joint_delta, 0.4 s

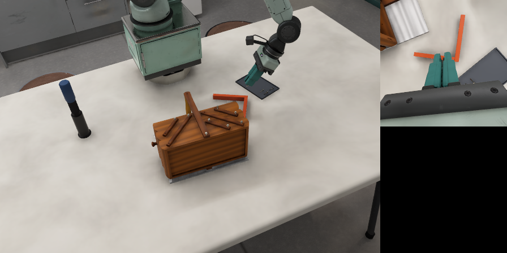R joints -47 54 -9 95 -11 59 -26, 356 194 117, -16 -50 -85, -96 28 1, 6. Camera 1240 -337 920, -67 22 -70, 39 92 -8

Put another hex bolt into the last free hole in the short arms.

R641395501590540406431494
